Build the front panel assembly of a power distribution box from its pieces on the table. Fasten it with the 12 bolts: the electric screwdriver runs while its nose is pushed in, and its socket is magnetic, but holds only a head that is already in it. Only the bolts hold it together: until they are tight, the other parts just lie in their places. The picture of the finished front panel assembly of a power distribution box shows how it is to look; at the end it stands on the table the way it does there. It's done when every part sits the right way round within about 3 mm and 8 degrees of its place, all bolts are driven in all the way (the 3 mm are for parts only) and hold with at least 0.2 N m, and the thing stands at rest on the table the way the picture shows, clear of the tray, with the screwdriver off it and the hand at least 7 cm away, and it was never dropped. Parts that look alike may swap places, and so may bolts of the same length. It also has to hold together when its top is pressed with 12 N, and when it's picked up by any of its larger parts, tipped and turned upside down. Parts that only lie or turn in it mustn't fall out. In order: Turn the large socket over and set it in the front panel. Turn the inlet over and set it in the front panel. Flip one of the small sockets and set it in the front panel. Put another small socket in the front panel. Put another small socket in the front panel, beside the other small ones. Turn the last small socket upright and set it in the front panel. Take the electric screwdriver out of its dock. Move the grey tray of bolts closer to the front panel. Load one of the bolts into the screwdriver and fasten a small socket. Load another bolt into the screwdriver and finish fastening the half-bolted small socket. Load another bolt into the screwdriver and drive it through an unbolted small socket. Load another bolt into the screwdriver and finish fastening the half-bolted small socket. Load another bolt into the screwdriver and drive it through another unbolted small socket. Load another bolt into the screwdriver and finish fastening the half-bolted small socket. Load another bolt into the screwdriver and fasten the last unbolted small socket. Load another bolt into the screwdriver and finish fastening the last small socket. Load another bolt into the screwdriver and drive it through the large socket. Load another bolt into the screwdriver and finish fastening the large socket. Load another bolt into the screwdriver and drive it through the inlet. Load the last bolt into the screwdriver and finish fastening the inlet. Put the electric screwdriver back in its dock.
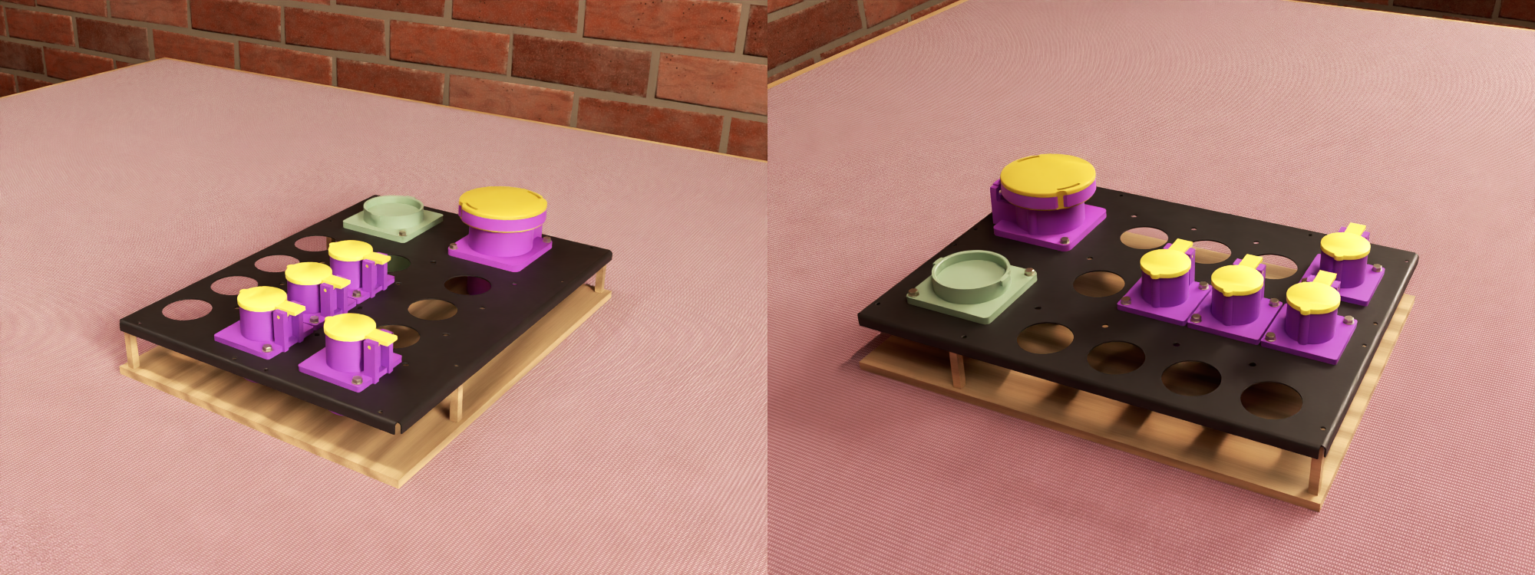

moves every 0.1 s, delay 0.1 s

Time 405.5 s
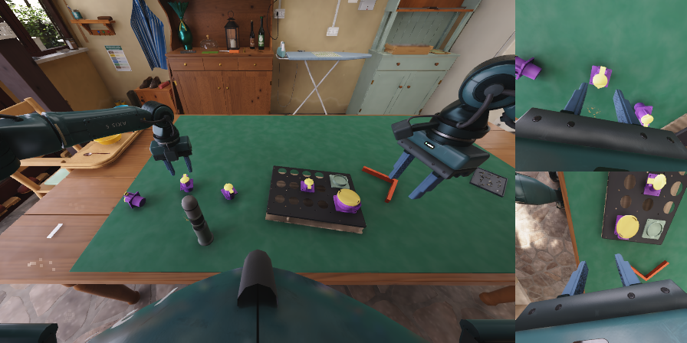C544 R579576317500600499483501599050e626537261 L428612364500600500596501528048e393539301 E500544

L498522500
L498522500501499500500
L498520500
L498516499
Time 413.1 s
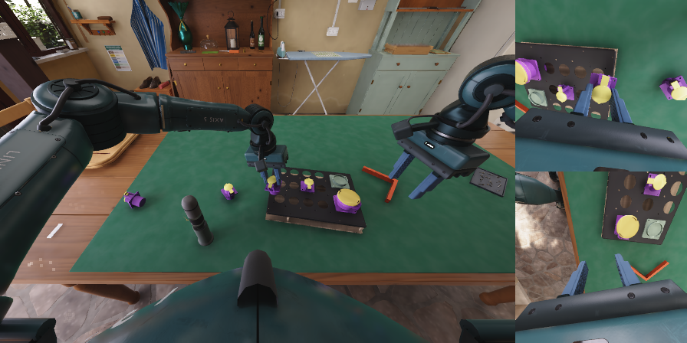C544 R579576317500600499483501599050e626537261 L511605346524597496407524528031e433532315 E500544

L511511497498491500500e510502501
L508510498499494500500
L504509499499496500500
L501509500
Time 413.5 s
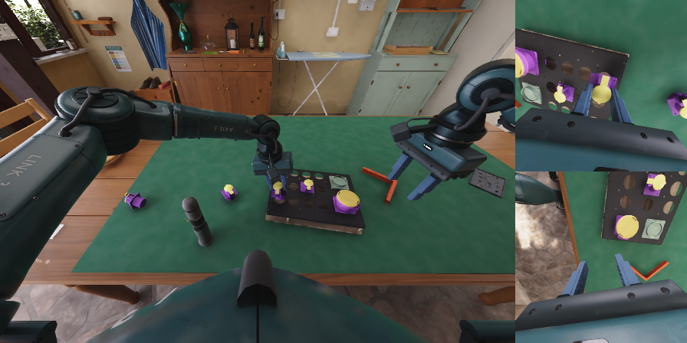C544 R579578317500600499483501599050e627537261 L514611345524597496405525518031e436535315 E500544

L500505500
L500503500
hold
hold
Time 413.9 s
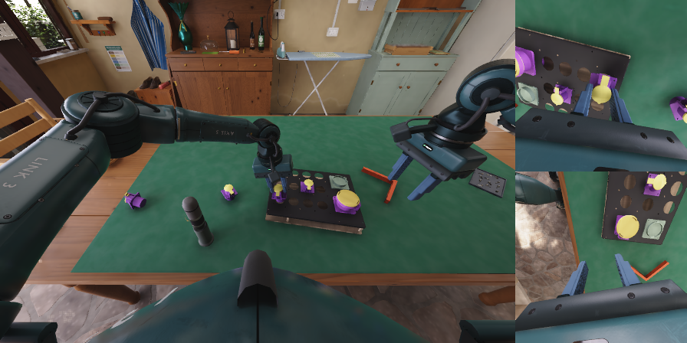C544 R579577317500600499483501599050e627537261 L514613345524597495405525517031e437536315 E500544

hold
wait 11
L499502500500499499500
L499504501
L499504501
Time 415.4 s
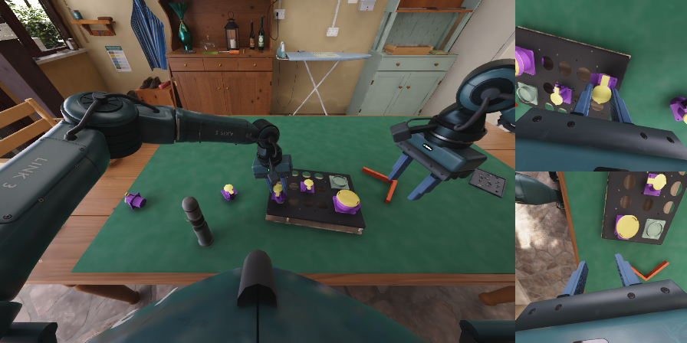C544 R579577317500600499483501599050e627537261 L514613345525597496405526516031e436536315 E500544

L500503500
L499503500
L498503500
L498502501500500501500
